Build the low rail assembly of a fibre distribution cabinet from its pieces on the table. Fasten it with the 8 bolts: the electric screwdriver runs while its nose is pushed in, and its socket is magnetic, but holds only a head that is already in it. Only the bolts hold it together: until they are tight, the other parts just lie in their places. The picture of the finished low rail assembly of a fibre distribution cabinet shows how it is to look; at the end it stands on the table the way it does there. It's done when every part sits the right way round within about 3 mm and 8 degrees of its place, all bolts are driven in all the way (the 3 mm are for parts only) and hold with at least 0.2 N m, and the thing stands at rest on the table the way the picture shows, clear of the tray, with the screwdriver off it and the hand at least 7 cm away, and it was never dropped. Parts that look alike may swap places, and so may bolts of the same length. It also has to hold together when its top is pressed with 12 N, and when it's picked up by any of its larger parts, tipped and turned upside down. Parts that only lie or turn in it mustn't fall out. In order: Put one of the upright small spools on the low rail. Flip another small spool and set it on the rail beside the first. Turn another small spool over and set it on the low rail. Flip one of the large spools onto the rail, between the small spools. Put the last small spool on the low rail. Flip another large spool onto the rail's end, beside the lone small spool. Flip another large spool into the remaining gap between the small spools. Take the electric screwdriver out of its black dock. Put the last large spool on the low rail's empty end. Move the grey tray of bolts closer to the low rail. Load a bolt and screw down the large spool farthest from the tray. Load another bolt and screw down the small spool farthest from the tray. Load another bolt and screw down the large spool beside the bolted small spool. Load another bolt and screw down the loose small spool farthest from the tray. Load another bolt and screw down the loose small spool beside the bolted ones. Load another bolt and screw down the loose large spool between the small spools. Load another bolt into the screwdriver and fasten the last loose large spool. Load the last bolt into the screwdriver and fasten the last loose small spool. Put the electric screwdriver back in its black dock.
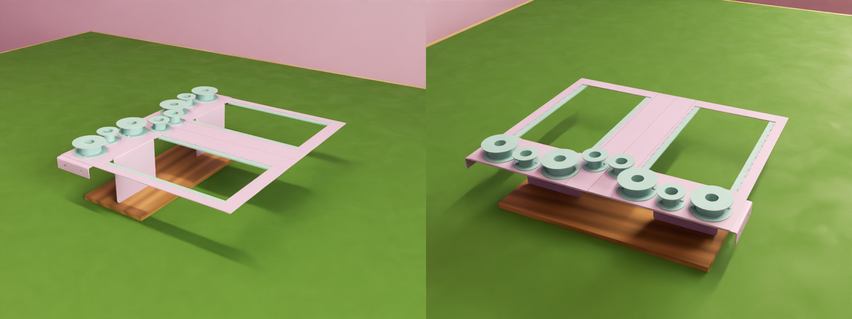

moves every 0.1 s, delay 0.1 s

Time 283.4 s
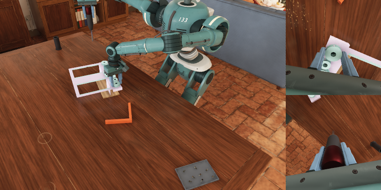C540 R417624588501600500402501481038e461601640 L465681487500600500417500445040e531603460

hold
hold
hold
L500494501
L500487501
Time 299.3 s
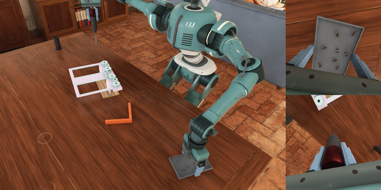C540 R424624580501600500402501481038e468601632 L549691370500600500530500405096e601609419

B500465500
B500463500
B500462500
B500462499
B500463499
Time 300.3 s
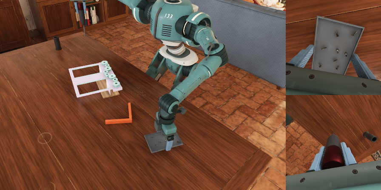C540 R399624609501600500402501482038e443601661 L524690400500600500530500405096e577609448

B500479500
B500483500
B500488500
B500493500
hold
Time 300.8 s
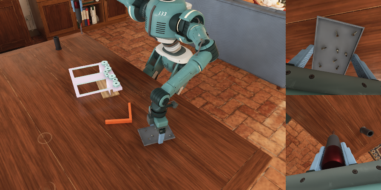C540 R392624618501600500402501482038e436601669 L517690408500600500530500405096e570609456

hold
hold
hold
hold
hold
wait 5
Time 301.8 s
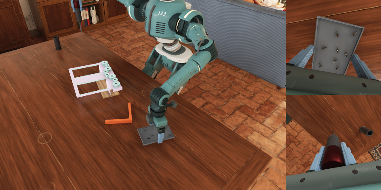C540 R392624618501600500402501482038e436601669 L517690408500600500530500405096e569609456

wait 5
B500498500
B500494500
B500488500
B500484500
B500479500
B500476500
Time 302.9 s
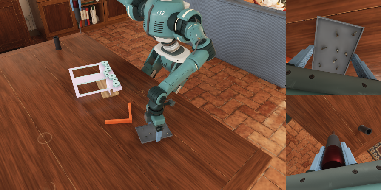C540 R389624621500600500402501482038e433601672 L514690411500600500530500405096e567609459

B500472500
B500469500
B500466500
B500464500
B500463501
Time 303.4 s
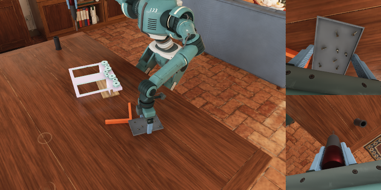C540 R379624633501600500402501482038e423601684 L505691423500600500530500405096e557609471

B500462501
B500462500
B500462500
B500463500
B500464500
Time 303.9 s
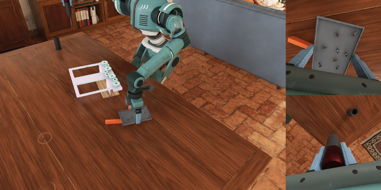C540 R366624648501600500402501481038e410601699 L492690438500600500530500405096e544609486

B500466500
B501468500
B501472500
B500475500
B500479500
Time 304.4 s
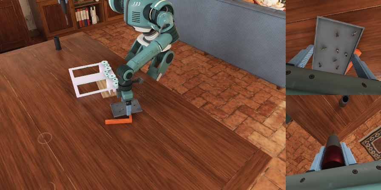C540 R354624661501600500402501481038e398601712 L480690451500600500530500405096e532609499

B500484500
B500488500
B500493500
hold
hold
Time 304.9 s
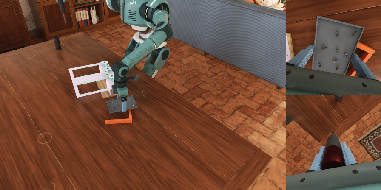C540 R349624667501600500402501481038e393601718 L475690457500600500530500405096e527609505

hold
hold
hold
hold
hold
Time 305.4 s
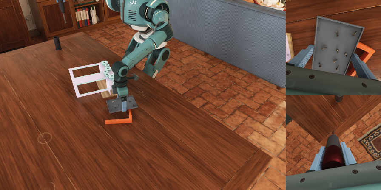C540 R349624667501600500402501481038e393601718 L475690457500600500530500405096e527609505

hold
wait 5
L505497502
L511497503
L522497504e525503501
L531496506
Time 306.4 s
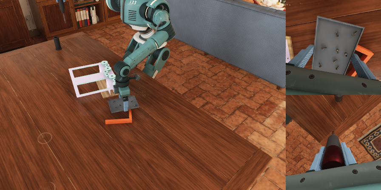C540 R349624667501600500402501481038e393601718 L478691458500600499530499405096e530609506

L541497508
L545497509
L546498509e545508512
L543498509
L540498509
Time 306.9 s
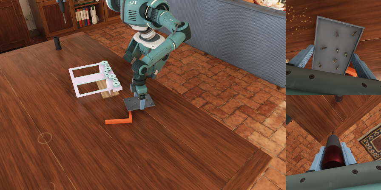C540 R349624667501600500402501481038e393602718 L502691462500600499530499405096e556612511

L537497508
L533498507
L528500506
L520503504
L513506503
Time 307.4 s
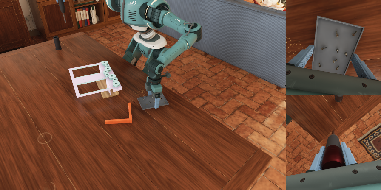C540 R349624667501600500402501481038e393601718 L518692465500600499530500405096e568615517

L506508502
L502509501
L500508500
L499506500
L500502500
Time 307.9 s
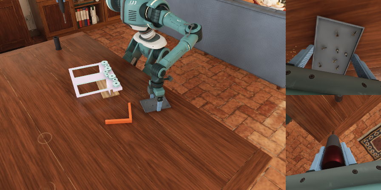C540 R349624667501600500402501481038e393601718 L520698466500600500530500405096e569616517

L500500501
hold
hold
L500498500
hold
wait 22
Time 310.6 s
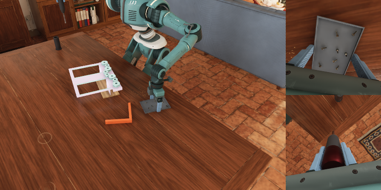C540 R349624667501600500402501481038e393601718 L520699466500600499530500405096e568616517

hold
hold
hold
hold
hold
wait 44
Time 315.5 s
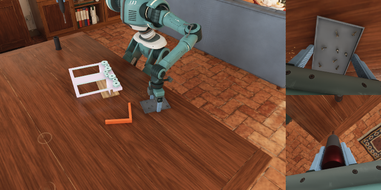C540 R349624667501600500402501481038e393601718 L520699466500600499530499405096e568616517

hold
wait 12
L500502500500500500514
hold
hold
hold
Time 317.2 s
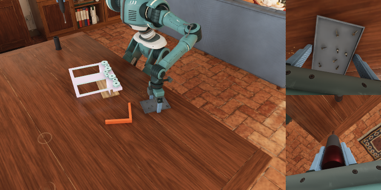C540 R349624667501600500402501481038e393601718 L520699466500600499530499405109e568616517

L501500501
L501495501
L500488501
L500479500
L500471500
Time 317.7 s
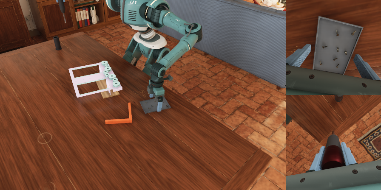C540 R349624667501600500402501481038e393602718 L520696466500600499530499405110e569616518

L499476500
hold
L500499500
hold
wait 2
B500502500
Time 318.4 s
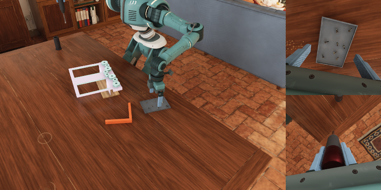C540 R349624667501600500402501481038e393601718 L520688466500600499530499405110e571616519

B500506500
B500511500
B500515500
B500519500
B500523500
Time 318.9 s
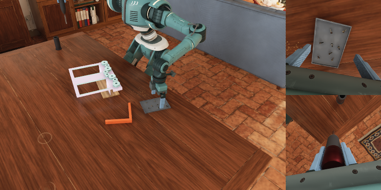C540 R352624663501600500402501481038e396601715 L523688462500600499530499405110e573616516

B500527500
B500530500
B500533500
B500535501
B500537501
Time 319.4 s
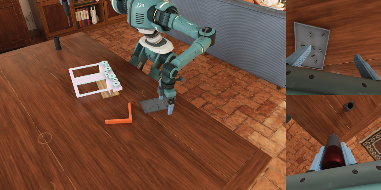C540 R362624652501600500402501481038e405601704 L533688450500600499530499405110e583616505

B500538500
B500539500
B500539500
B500538500
B500537500
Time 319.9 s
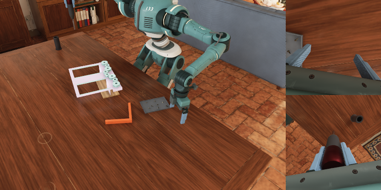C540 R376624636501600500402501481038e418601689 L546688435500600500530499405110e596616489

B500535500
B500533500
B500530500
B500527501
B500524501
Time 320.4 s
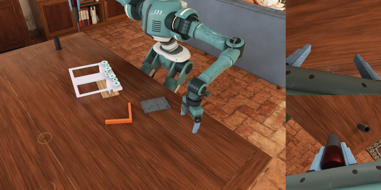C540 R387624622500600500402500481038e430601675 L558688421500600500530500405110e608616476

B500520500
B500516500
B500511500
B500506500
hold
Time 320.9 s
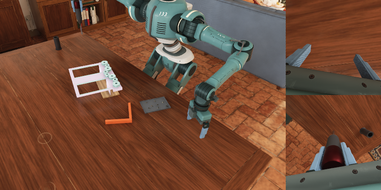C540 R393624615500600500402500481038e437601667 L564688415500600500531500405110e615616468

hold
hold
hold
hold
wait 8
L500500501500502500460
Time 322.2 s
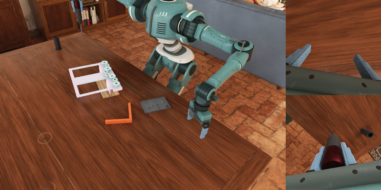C540 R393624616501600500402501481038e437601667 L564688415500600499531499405110e615616468

L498500502500506500460
L496500505500513500460
L492500511500524500460
L489501516500535500460
L485502520500545500460
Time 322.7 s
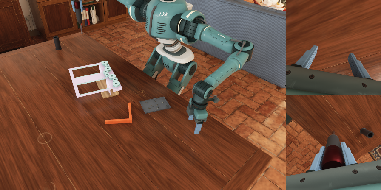C540 R393624615501600500402501481038e437601667 L561688418500600499504499400074e615616468

L483502522500550500460
L482501523500553500460
L482500523500553500460
L482500523500553500467
L483500523501553500500
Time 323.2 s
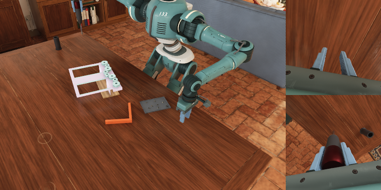C540 R393624616501600500402501481038e437601667 L552688430499600499423499437029e615616468

L483501524501553500500
L482501523500553500500
L481501523500553500500
L480500523500553500500e490495494
L481500524501553500500
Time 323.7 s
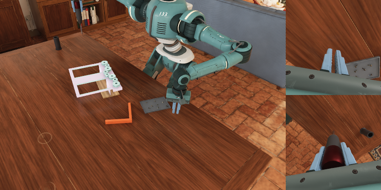C540 R393624615501600500402501481038e437601667 L542689443499600500404499529009e613616466

L482500525501553500500
L483501525500553500500e489497494
Re500503499 L483500524500553501500
L482500523501553500500e485495492
Re500503499 L482500522501553500500
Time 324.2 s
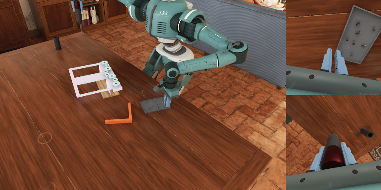C540 R393624616501600500402501481038e437601667 L532689458499600501479499598009e605615462

L481499522500553501500e480490491
Re500503499 L483502523500553500500
L481499522500553500500e477490491
L485504520500547500500
L489507513500531501500
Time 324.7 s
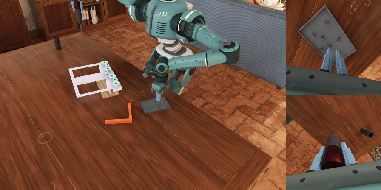C540 R393624615501600500402501481038e437601667 L523689469500600501562499579009e596613458

L496514507501515500500
L499508502
hold
hold
hold
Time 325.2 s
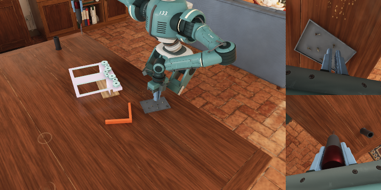C540 R393624616501600500402501481038e437601667 L522693472500600502577499564009e591612457

hold
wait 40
L500504500
L500508499
L500512499
L500512500
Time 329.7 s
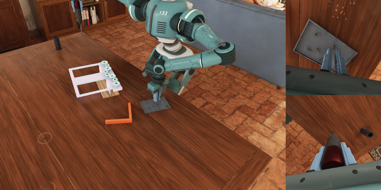C540 R393624616501600500402501481038e437601667 L522695471500600502576499565009e591613457

L500510500499500500500
L500506500
L500503500
hold
L500501500501500500491
hold
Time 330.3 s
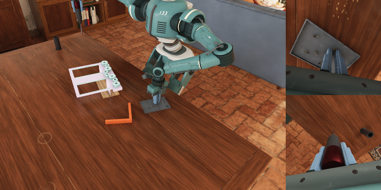C540 R393624616500600500402501481038e437601667 L522698471500600501576499565009e589614456

hold
hold
hold
hold
hold
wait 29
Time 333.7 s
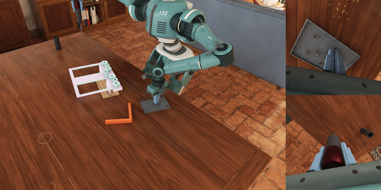C540 R393624616501600500402501481038e437601667 L521698471500600501576499565002e589614456

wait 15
R501498498
R510498487500502500500 L501495501
R520497474500504500500 L500489502
R528496464500506500500 L495482504502500504500
R530495459500507500500 L489479507506499508500
R532496458500507500500 L482482513511498513500
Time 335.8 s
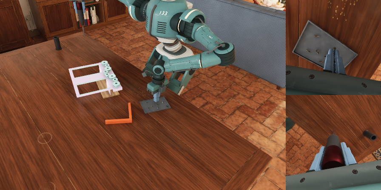C540 R400623606500600500401500486038e436598665 L521694472498600502576500565002e591613457

R532498457500507500500e494479482 L475487518516497517500
R532499458500507500500 L472489519518497520500
R532497458499507500500 L471488519518496521500
R532497458499508500500e495478473 L472488519519496521500
R533497457500508500500 L472487520519497521500
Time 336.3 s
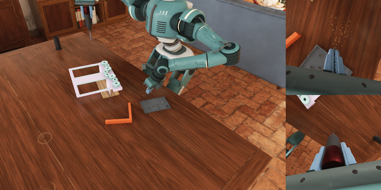C540 R416623584500600500400500499038e432588654 L508686481468591528572504569002e597614459

R533497457500507500500 L472486519519497521500
R532497457499507499500e500476464 L473485519519497520500
R531496458499507499500 L473485519520497520500
R530494457499507500500 L474484519520498520500
R532495457500507500500 L475485517519498520500
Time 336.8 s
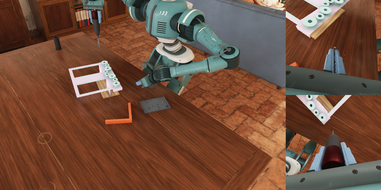C540 R433622561501600500401501513038e431576636 L494678491438559552567504574002e598620459

R533496457500508500500e509480457 L476486517518498518500
R533497457499507500500 L477489518514498513500
R533498457499507500500 L478492518509499508500e484516498
R532498457500507500500 L483496515504500504500
R531497457500507500500 L489498510
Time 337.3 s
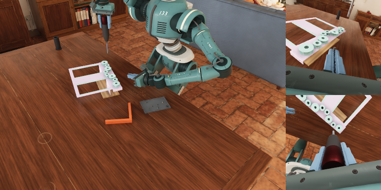C540 R450621539501600500403501525038e435566612 L481672500425525562564500577002e592632459

R532497458499507500500e522490457 L495499505
R532497459499507500500
R532497459499507501500
R531497459500507500500 L500500500
R525500466500506500500
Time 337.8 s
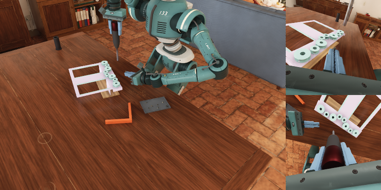C540 R467620516501600500407501538038e446563588 L478672503425523562564500577002e589633459

R518503475499505500500
R510505487
R504505496
hold
R499500501
